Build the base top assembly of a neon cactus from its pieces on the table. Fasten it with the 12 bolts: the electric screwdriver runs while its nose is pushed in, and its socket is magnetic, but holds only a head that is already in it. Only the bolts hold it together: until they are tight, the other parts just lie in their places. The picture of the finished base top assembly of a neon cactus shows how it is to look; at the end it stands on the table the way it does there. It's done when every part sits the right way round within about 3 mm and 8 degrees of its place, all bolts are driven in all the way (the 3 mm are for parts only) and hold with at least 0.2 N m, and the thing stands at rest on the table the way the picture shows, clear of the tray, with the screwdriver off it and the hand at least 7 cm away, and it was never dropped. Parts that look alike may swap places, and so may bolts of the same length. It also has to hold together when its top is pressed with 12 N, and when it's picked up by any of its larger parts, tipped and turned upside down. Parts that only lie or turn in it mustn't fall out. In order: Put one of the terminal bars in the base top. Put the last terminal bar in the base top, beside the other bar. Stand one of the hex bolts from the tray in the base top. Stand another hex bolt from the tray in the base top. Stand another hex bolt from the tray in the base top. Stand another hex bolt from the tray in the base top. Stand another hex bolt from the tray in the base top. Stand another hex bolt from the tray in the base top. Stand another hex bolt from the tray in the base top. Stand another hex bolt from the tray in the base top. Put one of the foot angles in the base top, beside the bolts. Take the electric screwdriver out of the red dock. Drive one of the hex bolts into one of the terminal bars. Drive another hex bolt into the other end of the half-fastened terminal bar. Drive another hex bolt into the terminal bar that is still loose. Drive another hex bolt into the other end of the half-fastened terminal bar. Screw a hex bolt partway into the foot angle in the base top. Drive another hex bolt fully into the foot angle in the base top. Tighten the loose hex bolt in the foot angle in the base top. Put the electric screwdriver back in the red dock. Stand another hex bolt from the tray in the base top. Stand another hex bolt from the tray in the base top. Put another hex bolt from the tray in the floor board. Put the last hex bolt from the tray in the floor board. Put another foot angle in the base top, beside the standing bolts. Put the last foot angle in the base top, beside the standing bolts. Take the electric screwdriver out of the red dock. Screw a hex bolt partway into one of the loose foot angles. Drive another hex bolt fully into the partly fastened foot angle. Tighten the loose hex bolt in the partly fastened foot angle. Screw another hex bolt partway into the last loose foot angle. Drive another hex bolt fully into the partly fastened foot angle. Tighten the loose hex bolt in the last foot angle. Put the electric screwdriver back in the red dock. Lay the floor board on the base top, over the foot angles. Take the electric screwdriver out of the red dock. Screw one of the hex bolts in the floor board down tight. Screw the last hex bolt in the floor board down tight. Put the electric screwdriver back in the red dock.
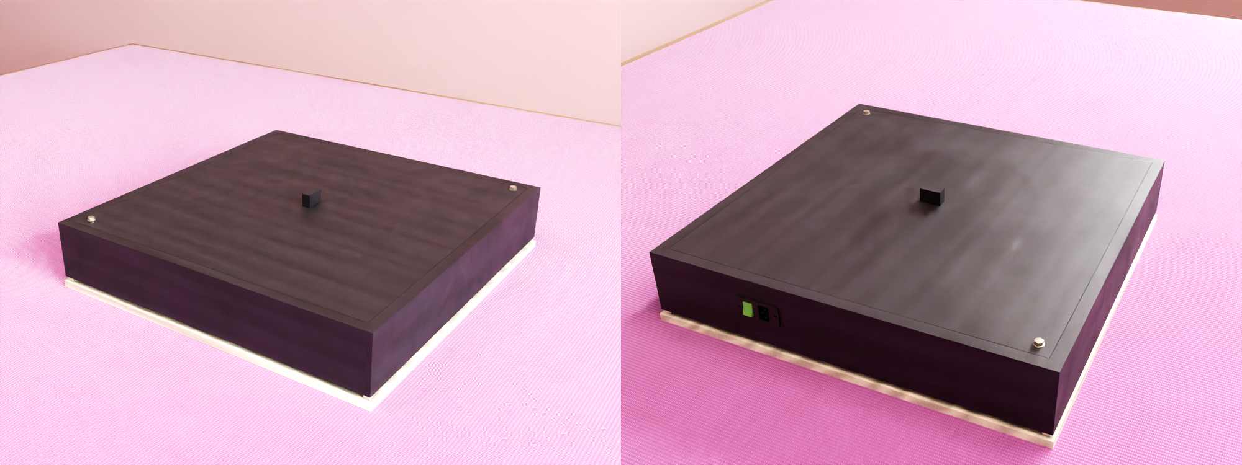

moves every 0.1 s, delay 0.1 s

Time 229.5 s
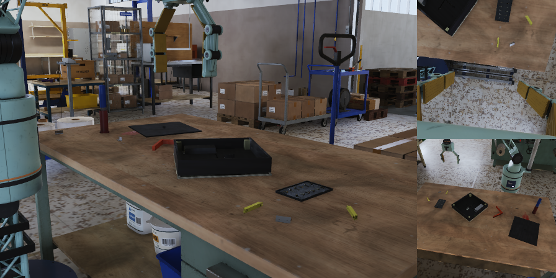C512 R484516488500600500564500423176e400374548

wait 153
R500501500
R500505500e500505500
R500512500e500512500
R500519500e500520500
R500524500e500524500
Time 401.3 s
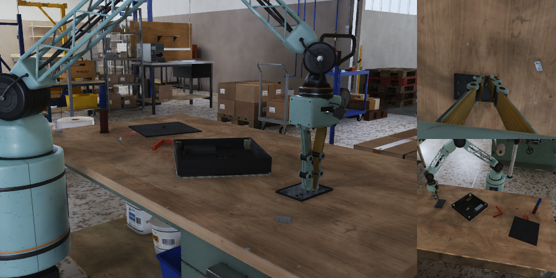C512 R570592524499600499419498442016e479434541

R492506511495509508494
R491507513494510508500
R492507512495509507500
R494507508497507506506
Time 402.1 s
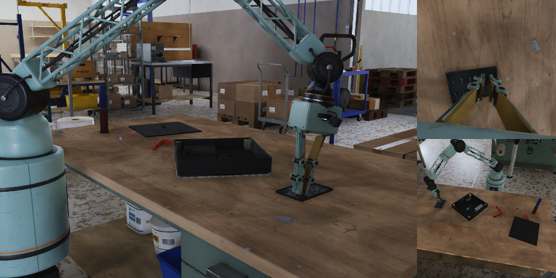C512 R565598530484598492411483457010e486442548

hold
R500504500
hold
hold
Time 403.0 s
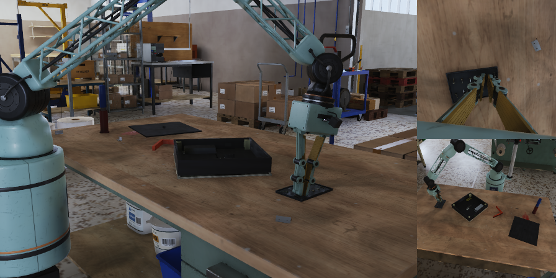C512 R566598531485599492411483457007e486442548

hold
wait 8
R499500500
R499493499
R495485504
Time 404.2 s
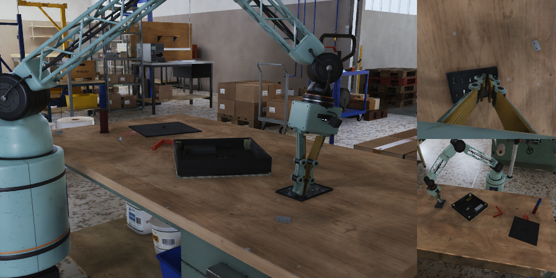C512 R565597530485599492411483457006e486441548

R487480518500502499500
R479480532500504499500
R474482540501504499500
R472484542502504499500
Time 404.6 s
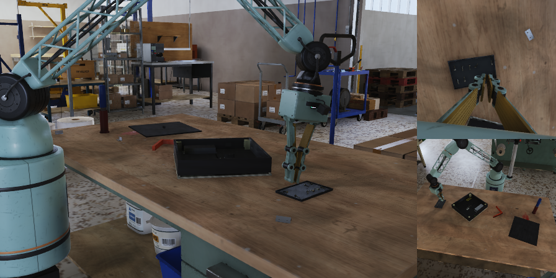C512 R557589542487599492409485461006e477430554

R472484543502505499500
R472483544502506499500
R471484543503506500500
R470485542503505500500
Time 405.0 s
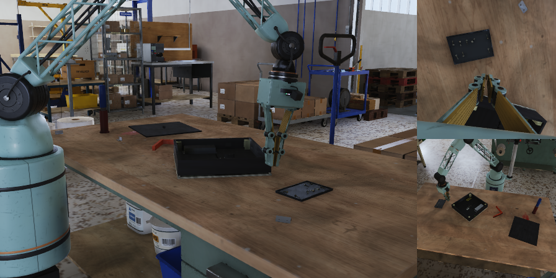C512 R545582561491599494406489469006e466418564

R471486543502505499500
R471485545502505499500
R472486545502505499500
R472486545502505499500
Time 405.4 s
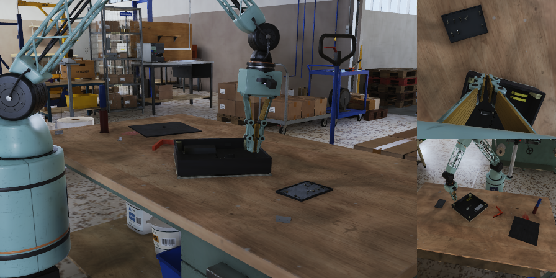C512 R532576579494600496403493476006e454408574

R471486545502505499500
R470486545502505499500
R470486544503506499500
R470488544503506499500
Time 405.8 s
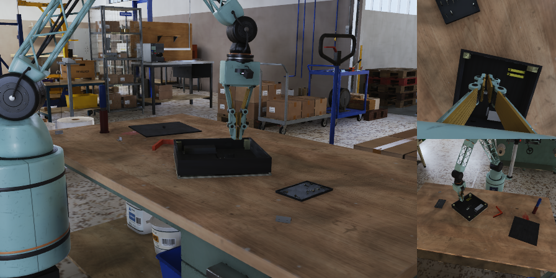C512 R520570599498600497401498483006e442400583

R469492544502505499500
R472504541502504500500
R480524531502503500500
R489540519502502501500
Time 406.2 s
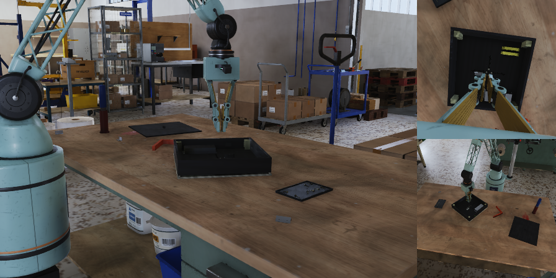C512 R508572615501600498401500490006e435398591

R496542509502501501500
R500535503
R502524500
R501515499
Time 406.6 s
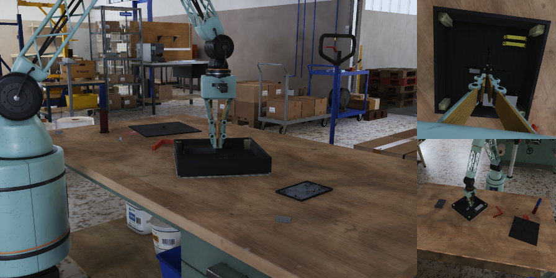C512 R507587617499600499400499491006e445405596

R500506499
hold
hold
hold
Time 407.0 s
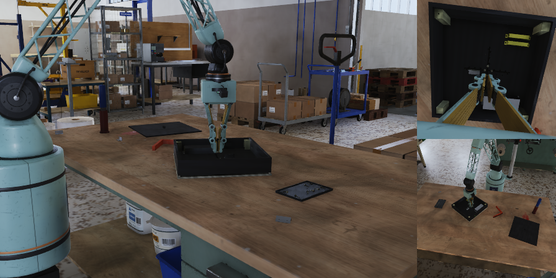C512 R507589617500600499400500491006e446406596

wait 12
R500504500
R500510500
R500513500
R500510500
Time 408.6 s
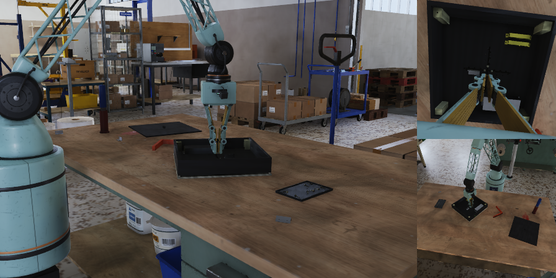C512 R507592617500600499400499491006e449408596

R500505499
hold
R500500500
hold
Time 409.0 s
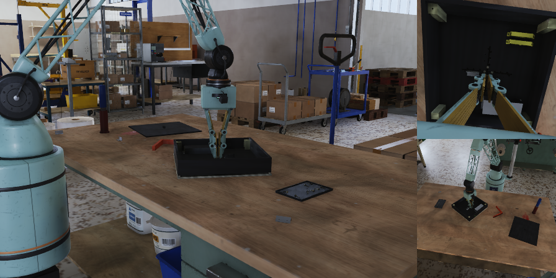C512 R507594617500600499400500491006e449409597

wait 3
R500500500500500500514
R500500500500500500506
hold
hold
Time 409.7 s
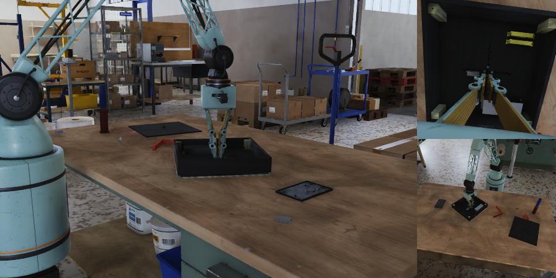C512 R507594617500600499400500491012e449409597

hold
hold
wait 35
R500497500
R500489500
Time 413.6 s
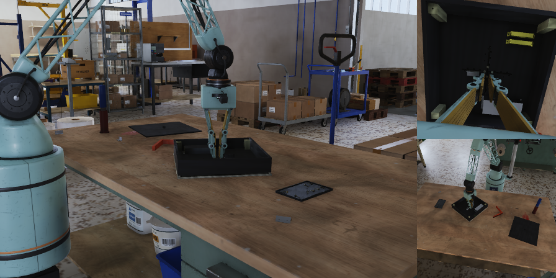C512 R507593617500600499400500491012e449408597

R503480497
R510473489500498500500
R520475479500495500500
R529483469500493500500
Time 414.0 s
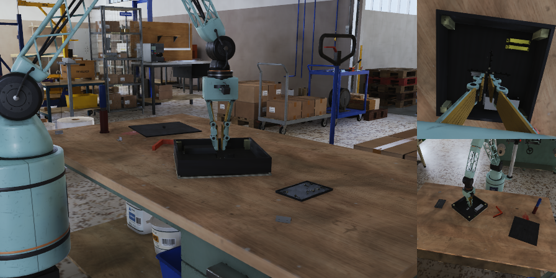C512 R512583612501600500401501487012e444404591

R535493463500491501500
R538496461500491501500
R538496461499491500500
R538496461499490499500
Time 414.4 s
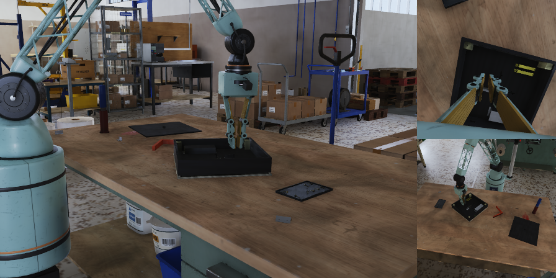C512 R527580596499600501404499474012e451407581

R538498461499490498500
R537498459499491498500
R537497459498491498500
R539497459498491499500
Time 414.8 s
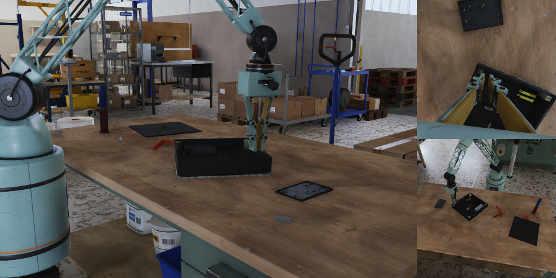C512 R543579579499600501408499460012e459412571

R539496460499491499500
R538497459499491498500
R537498460498490498500
R537498461498490498500
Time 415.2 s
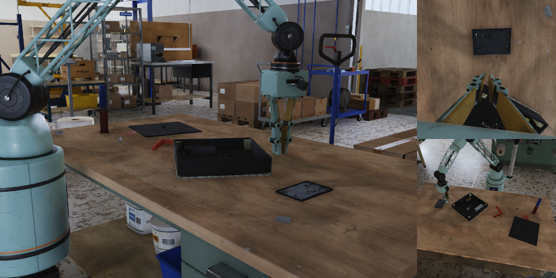C512 R559577562499600501415499447012e468420562

R538501461499491498500
R537508462499492498500
R533519468499492498500
R523530478499494498500
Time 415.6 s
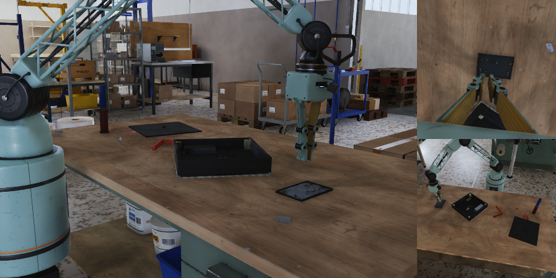C512 R575580546498600501423499436012e478431553

R512534488
R505528496
R501517500498500498500
R500507501
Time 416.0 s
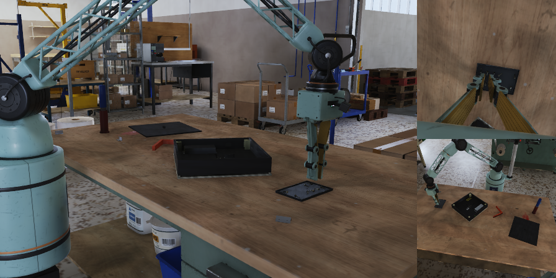C512 R578591543499600500424499435012e483438551

hold
R500500500
hold
hold
